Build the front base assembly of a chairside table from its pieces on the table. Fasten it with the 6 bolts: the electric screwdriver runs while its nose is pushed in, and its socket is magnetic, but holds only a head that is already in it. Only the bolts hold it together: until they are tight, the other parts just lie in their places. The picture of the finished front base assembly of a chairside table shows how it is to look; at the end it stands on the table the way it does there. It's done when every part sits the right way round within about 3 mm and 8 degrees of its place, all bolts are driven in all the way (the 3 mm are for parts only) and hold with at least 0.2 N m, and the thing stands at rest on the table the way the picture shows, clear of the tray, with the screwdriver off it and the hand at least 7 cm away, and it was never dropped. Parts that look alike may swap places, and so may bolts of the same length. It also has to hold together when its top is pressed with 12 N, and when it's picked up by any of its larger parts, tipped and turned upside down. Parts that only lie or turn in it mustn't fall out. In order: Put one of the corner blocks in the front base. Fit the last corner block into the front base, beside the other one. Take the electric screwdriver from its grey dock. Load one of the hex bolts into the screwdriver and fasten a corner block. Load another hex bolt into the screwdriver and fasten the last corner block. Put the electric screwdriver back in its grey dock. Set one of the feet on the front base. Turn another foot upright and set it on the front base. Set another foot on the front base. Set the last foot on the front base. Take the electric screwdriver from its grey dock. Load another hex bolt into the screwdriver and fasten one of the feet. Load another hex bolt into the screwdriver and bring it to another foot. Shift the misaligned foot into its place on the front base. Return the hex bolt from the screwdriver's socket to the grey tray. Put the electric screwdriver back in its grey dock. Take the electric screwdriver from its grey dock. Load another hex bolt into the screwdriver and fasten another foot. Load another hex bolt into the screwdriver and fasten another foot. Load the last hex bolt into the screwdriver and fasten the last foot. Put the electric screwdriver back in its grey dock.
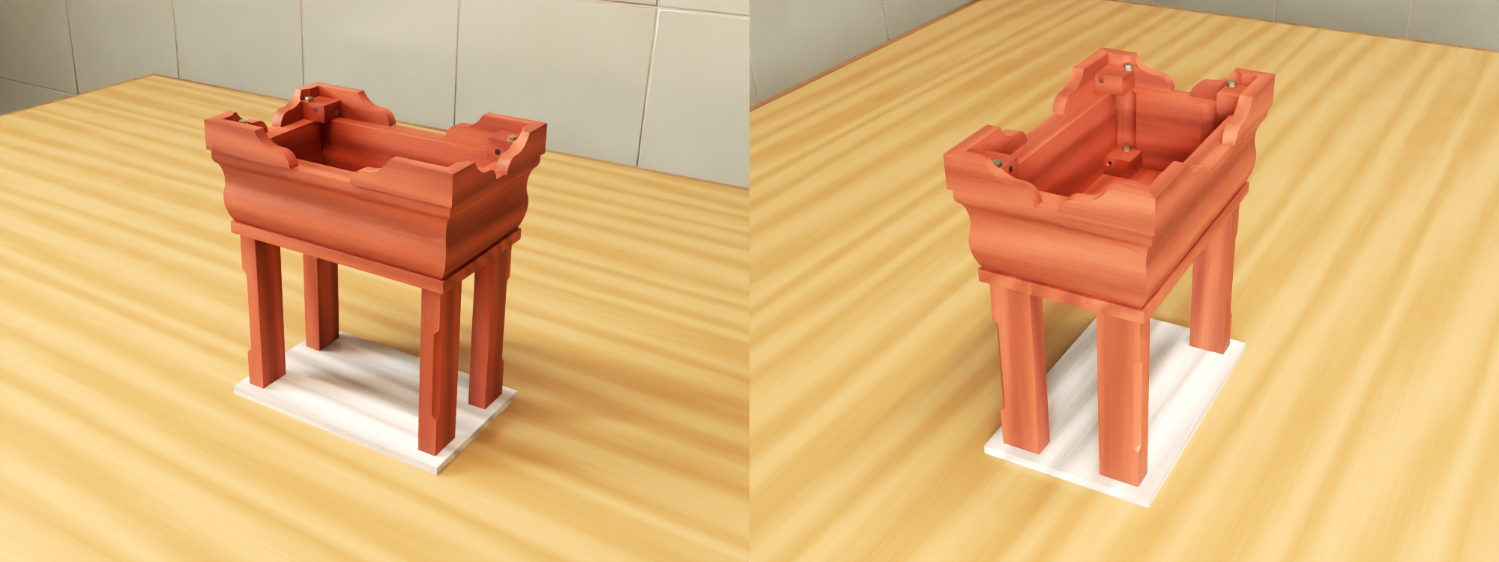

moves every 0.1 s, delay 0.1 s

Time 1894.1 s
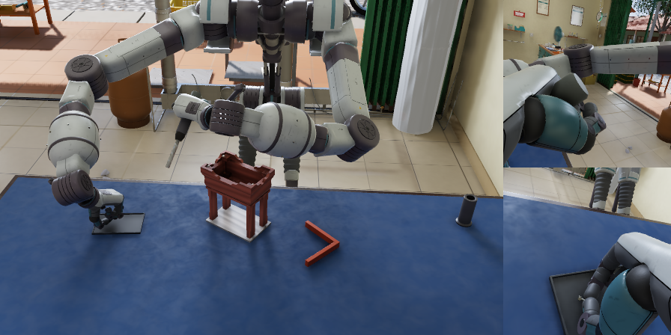C533 R386757564490599505564503577000t525551632i528567634m509556579e366668640 L454679595495567574593531479000t547420626i530448580m508450580e575695588

R501487501
R501492501i502493496
Lm500498495
hold
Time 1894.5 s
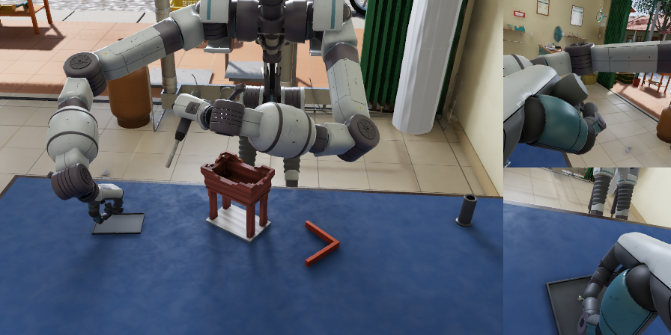C533 R387753564490599505564503577000t525551632i529567634m509556579e365667641 L454679595495567574593531479000t547420626i530448580m507450581e575695588

hold
Ri500493496
hold
hold
